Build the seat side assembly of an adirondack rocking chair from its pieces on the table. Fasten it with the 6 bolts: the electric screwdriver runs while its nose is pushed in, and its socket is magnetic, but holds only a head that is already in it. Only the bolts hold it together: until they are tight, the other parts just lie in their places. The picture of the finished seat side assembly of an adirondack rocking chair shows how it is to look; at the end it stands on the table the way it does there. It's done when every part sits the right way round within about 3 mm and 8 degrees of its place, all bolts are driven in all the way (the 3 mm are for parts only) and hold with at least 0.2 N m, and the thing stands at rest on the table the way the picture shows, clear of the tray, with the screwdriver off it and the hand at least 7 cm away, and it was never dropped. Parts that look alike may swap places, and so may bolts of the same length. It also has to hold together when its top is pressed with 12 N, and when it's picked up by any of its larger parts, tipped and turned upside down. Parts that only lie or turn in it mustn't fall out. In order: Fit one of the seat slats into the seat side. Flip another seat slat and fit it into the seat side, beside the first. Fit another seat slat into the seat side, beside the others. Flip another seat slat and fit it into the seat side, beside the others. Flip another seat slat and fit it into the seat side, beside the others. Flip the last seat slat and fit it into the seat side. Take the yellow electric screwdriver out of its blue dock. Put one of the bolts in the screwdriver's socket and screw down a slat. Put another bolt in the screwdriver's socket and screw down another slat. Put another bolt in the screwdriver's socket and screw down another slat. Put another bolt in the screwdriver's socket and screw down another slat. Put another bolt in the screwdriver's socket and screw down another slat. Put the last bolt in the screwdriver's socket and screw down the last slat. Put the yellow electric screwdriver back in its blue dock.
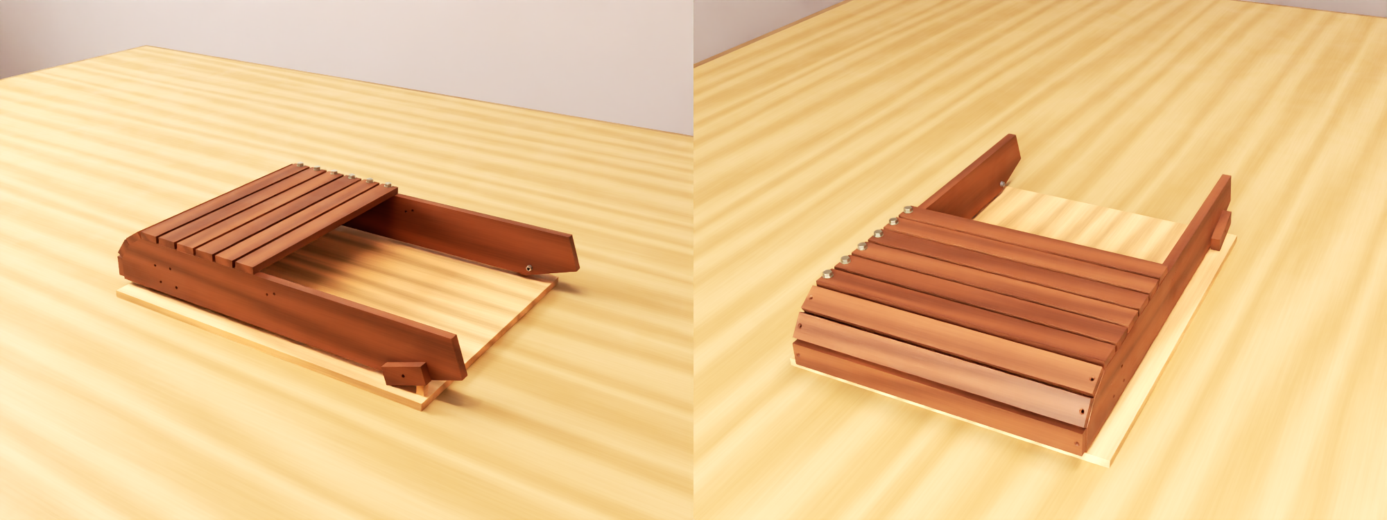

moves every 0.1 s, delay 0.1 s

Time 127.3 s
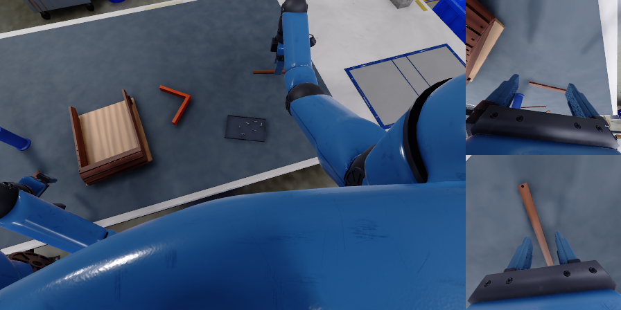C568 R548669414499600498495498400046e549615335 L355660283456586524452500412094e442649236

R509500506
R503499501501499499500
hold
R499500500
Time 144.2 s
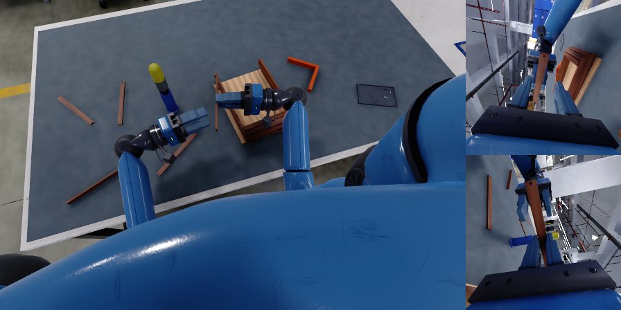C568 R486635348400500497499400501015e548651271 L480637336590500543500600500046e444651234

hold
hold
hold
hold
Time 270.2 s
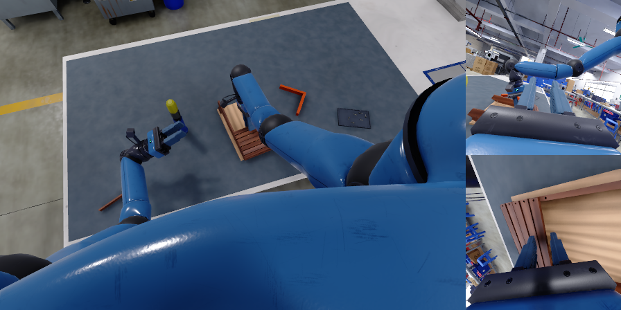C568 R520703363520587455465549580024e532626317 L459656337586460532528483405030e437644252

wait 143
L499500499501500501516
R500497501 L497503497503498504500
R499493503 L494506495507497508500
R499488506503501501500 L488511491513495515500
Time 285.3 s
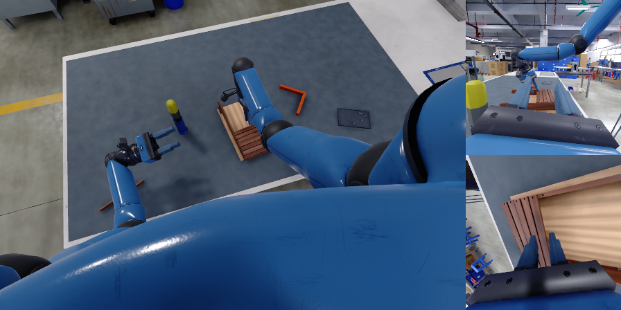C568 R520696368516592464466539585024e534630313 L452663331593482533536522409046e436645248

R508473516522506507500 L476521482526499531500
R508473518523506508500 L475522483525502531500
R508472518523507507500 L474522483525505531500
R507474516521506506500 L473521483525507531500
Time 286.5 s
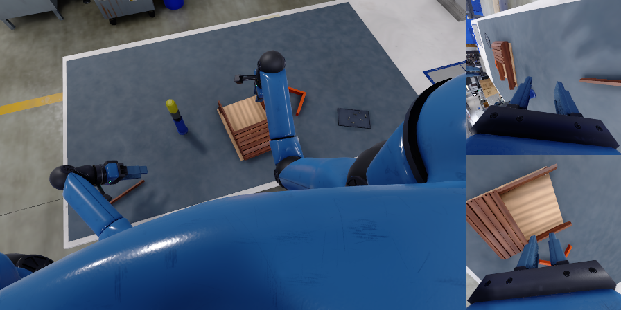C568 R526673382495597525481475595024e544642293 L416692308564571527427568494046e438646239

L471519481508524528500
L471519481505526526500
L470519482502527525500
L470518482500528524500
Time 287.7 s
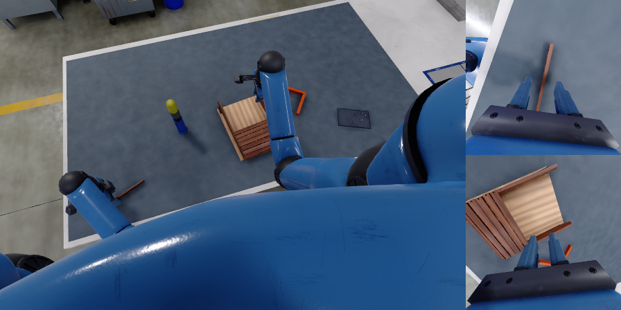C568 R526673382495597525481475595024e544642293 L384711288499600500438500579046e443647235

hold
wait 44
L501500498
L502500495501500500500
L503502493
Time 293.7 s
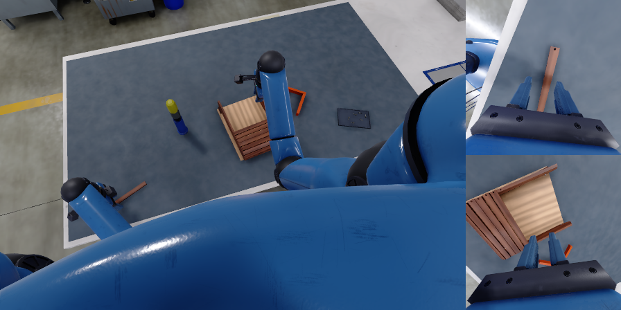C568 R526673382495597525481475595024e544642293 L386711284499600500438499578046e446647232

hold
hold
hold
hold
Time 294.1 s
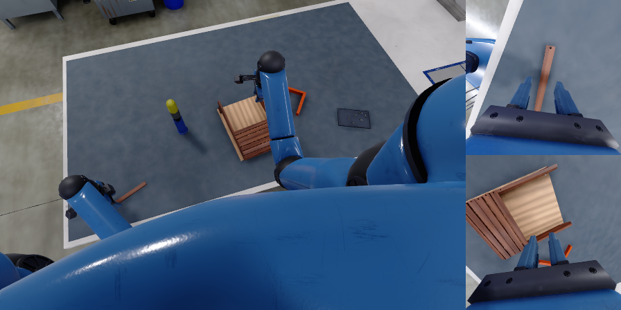C568 R526673382495597525481475595024e544642293 L385710285499600500438499578046e446647232

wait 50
L500500500500500500486
L501504501
L502508502
L503511502
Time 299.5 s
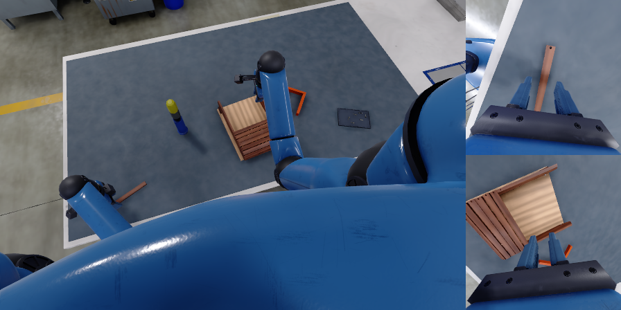C568 R526673382495597525481475595024e544642293 L385711285499600500438499578046e446647232

L502512501
L501510500
L500505500
L500502500
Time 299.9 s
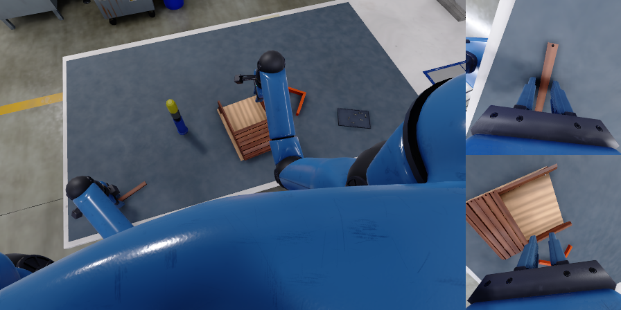C568 R526673382495597525481475595024e544642293 L386716286499600500438500578032e445647233

hold
hold
L500499500500501500476
hold
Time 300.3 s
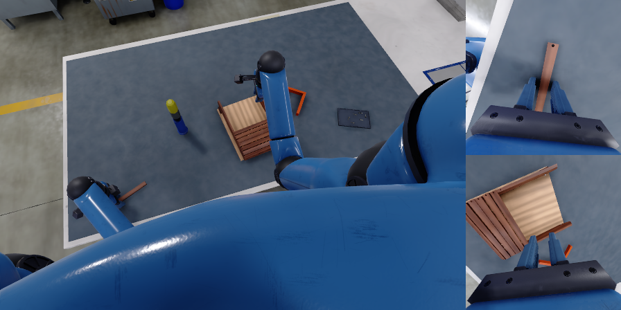C568 R526673382495597525481475595024e544642293 L386717286499600500438499578032e445647233

hold
hold
hold
hold
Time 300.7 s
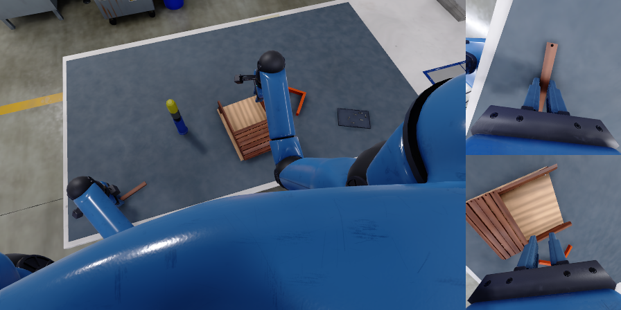C568 R526673382495597525481475595024e544642293 L386717286499600500439499579018e445647233

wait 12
R500499500500500500522
R497499497499498502500 L501498500
R494499493498495504500 L501495501501499499500
R489499486497490507500 L506491504502497496500
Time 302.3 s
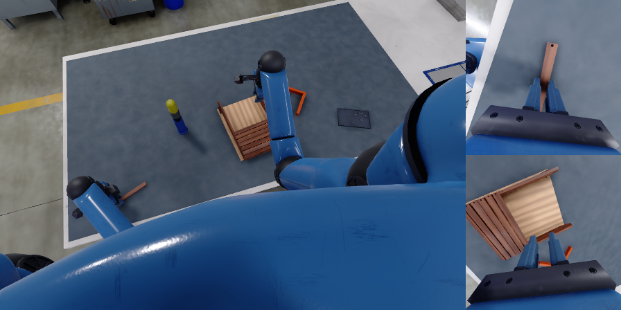C568 R525673381493597523479475595024e544642293 L387716286500600500439499579015e445647233

R482497478496486512500 L512487508502494493500
R476496471495482516500 L521483513503490488500
R472496467494479519500 L528481517505486483500
R471495465495478521500 L534480520504483479500
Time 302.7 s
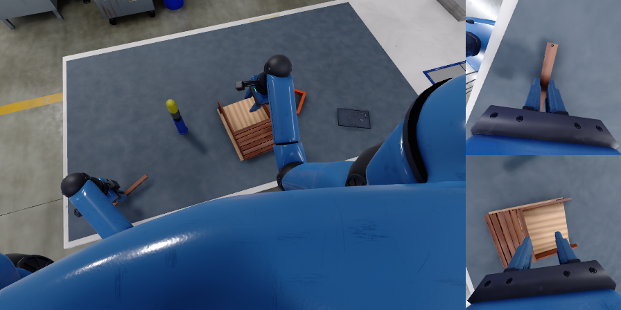C568 R516672370469594513462476589046e546643289 L394710290513599506430505571015e445647233

R471495465496478523500 L537480523503481476500
R471494465498480524500 L538480523501482474500
R471493464499482525500 L538480522498482473500
R471492465500483526500 L537480522496483473500
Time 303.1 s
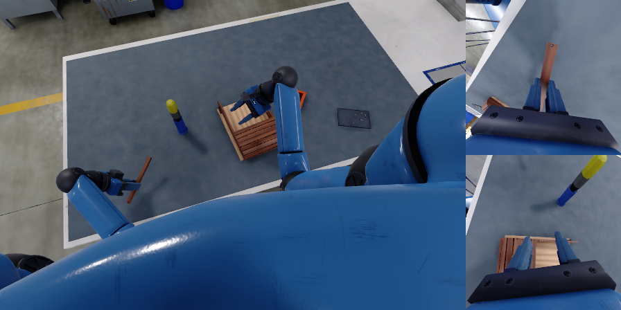C568 R505670357441581496447465577046e548645283 L408702299540590516419527553015e442647235

R471491465501484527500 L537480522494484472500
R472491466502487527500 L536480522491485472500
R473491467502489526500 L535480521489486472500
R474493471503491523500 L536481521488487471500
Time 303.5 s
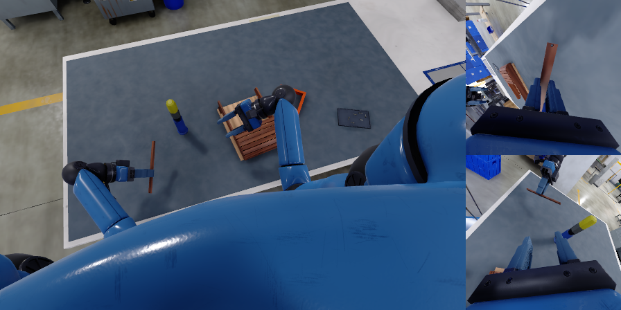C568 R491666340415548479450440563046e549646274 L426692310572566522430567525015e439646239

R476495476503494519500 L535481521486488471500
R479498483501497513500 L534482521484490471500
R483502489500498507500 L534482521483491471500
R487502494 L534483521481493471500
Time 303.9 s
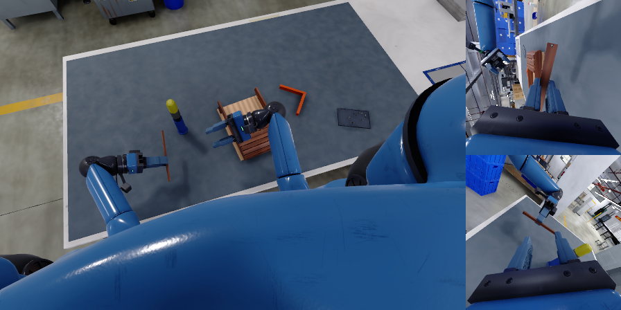C568 R481664330408527473462427557046e549647268 L442684319591535524464593497015e437646244

R492502497 L534483521480495471500
R496501499 L533484521480496472500
L532485520479497472500
L531485519480499474500
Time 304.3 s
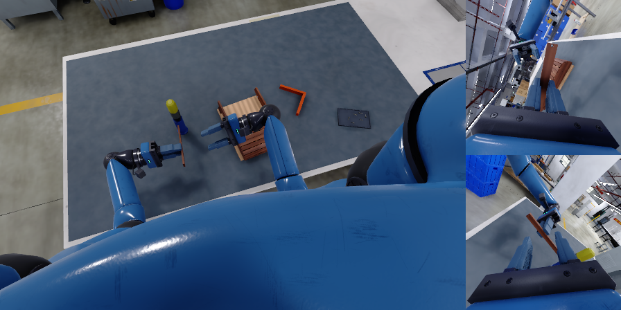C568 R477665329408526472462427557046e549647267 L457677328597501525507594467015e436645249

L529487518482500477500
L525490516486500482500
L521493511491501488500
L514495507495500494500
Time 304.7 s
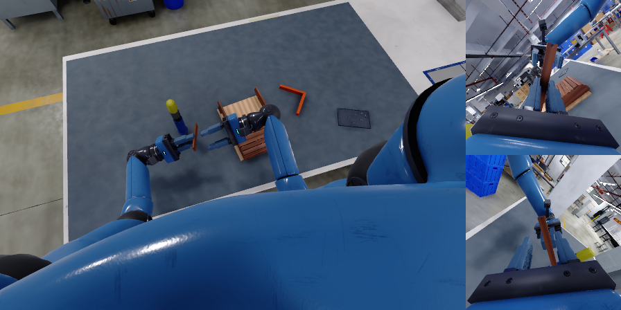C568 R477665329408526472462427557046e549647267 L469672336594477527534577446015e437643256

L508497503
L504499500
hold
hold
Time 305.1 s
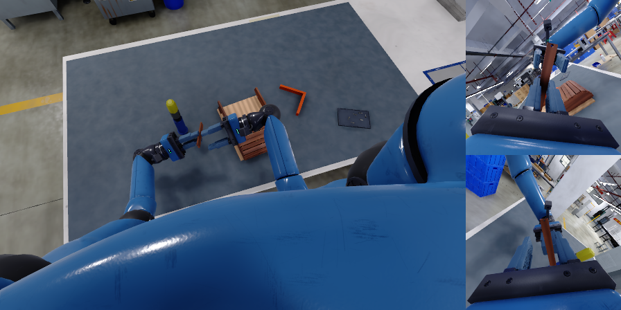C568 R477665329408526472462427557046e549647267 L472671337593475528537574444015e438643256

L500500501
hold
hold
hold
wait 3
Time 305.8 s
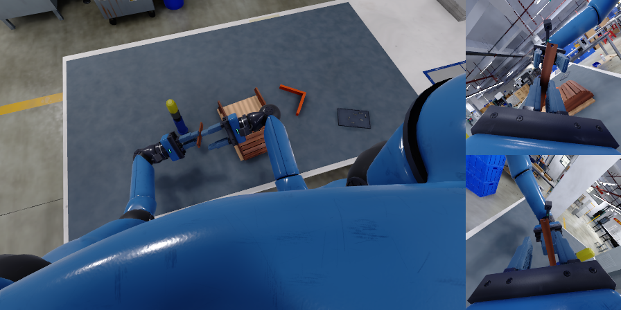C568 R477665329408526472462427557046e549647267 L472671337593475528537574444015e438643256

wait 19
R500499500500500500486
R497499500
R493499501501500501500
R489499500
R487500500
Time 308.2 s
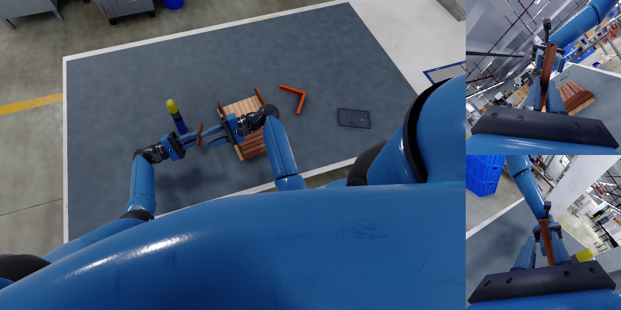C568 R476665329407526472463426556032e548647267 L472671337593475528537574444015e438643256

R490501500
R494501499500499500500
hold
hold
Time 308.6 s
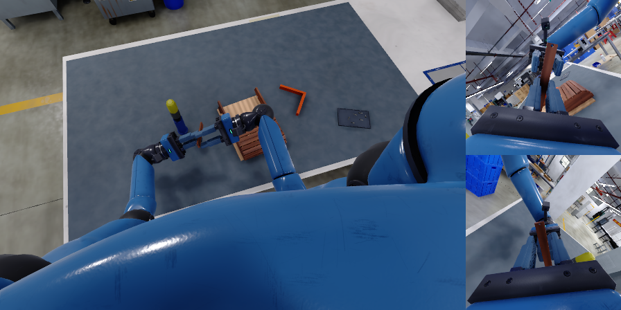C568 R472665329408526472462426556032e548647269 L472671337593475528537574444015e438643256

R500500499500500500476
hold
hold
hold
hold
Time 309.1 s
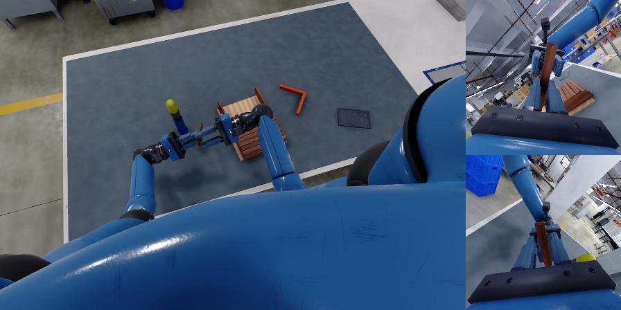C568 R471665329408526472462426556024e548647269 L472671337593475528537574444015e438643256

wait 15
L500500500500500500515
hold
hold
hold
hold
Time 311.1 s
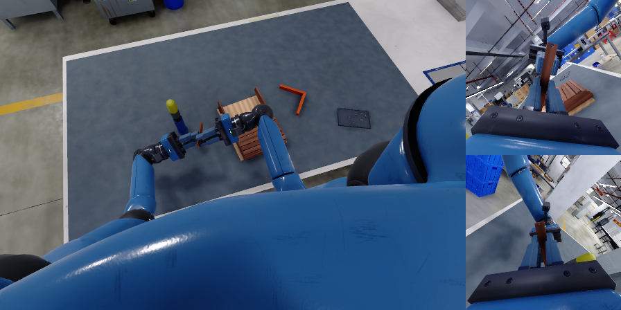C568 R471665329408526472462426556015e548647269 L472671337593475528537574444019e438643256

hold
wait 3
L499500499
R502499501 L497500498
R505498503500501498500 L492502497
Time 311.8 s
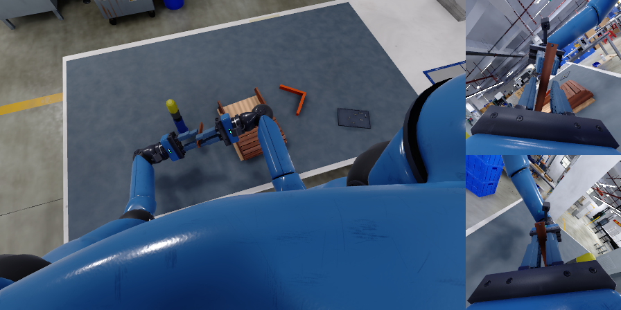C568 R471665329408526472462426556015e548647269 L472671337593475528537574444030e438643256

R507497507500501495500 L487503496
R510495515500501489500 L482503494
R514494522500502481500 L481501494
R516497527498505474500 L485495496
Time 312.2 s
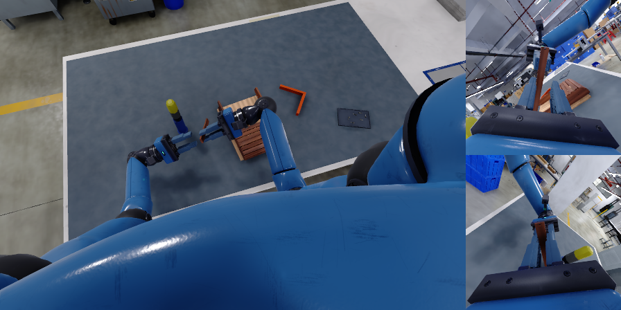C568 R475663334411537473454431556015e547647271 L465672335593475528537574444030e436643257

R519502530497507470500 L491491497
R522509530496509468500 L496489499
R525517527495511468500 L499488500
R527525525494511468500 L500491500
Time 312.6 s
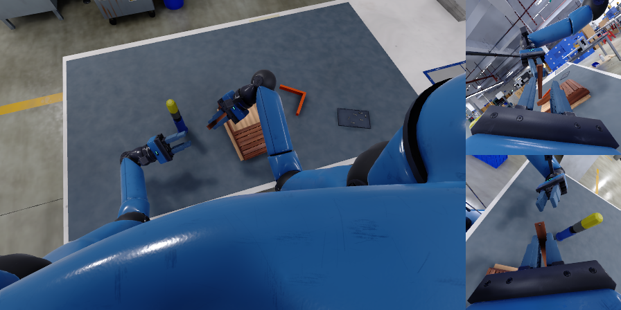C568 R485666347434572480436461566015e544645283 L462668334593475528536574444030e436644255

R529530523493511468500 L500495500
R529534521493511469500 L500497500
R528537519492511470500
R527539517492510471500
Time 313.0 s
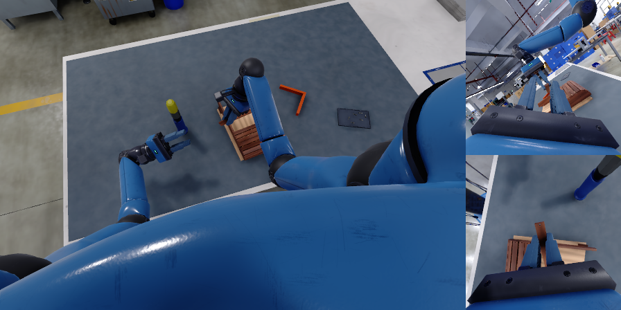C568 R497680357471593478439500580015e540641294 L461666334593475528537574444030e436644253

R526538515492509472500
R524533514493508475500
R520527511495506480500
R514519507497503486500
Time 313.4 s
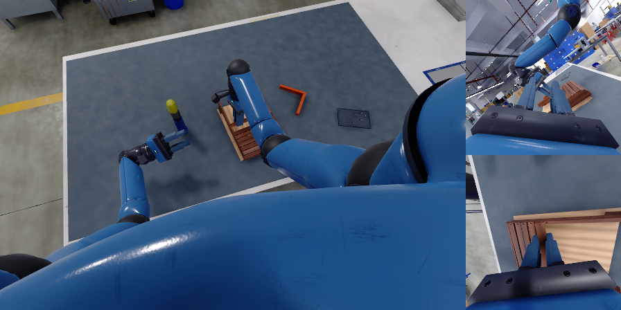C568 R508695364505595468457531585015e534634306 L462666334593475528537574444030e437644253

R509511504498502491500 L500500499
R504504502
hold
hold
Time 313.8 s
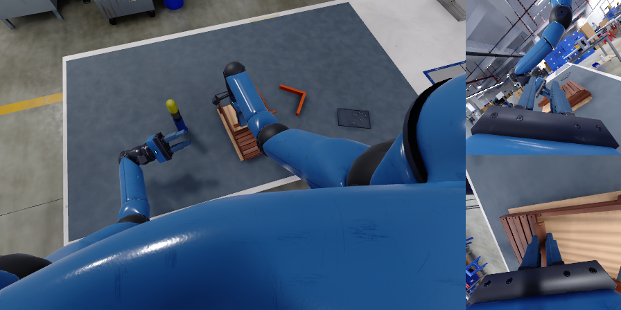C568 R512699366515593465463538585015e531630312 L462666334593475528537574444030e437644253

hold
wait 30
R500500499
R499501499499500499500
R498503498497500498500
